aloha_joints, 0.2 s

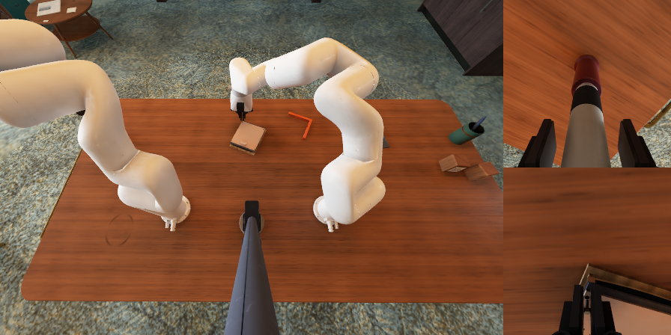R joints 34 36 6 93 -3 52 44, 524 51 67, -3 0 -100, -6 -100 0, 5. L joints 12 17 -60 110 17 62 -22, 437 674 198, 0 0 -100, -53 85 0, 52. Camera -100 0 786, 42 0 -91, 0 -100 0
[0.211, 0.296, -1.039, 1.927, 0.291, 1.078, -0.389, 0.58, 0.595, 0.636, 0.105, 1.625, -0.056, 0.905, 0.769, 0.06]

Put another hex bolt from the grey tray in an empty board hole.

[0.210, 0.296, -1.039, 1.927, 0.291, 1.079, -0.390, 0.57, 0.596, 0.639, 0.105, 1.629, -0.057, 0.898, 0.770, 0.00]
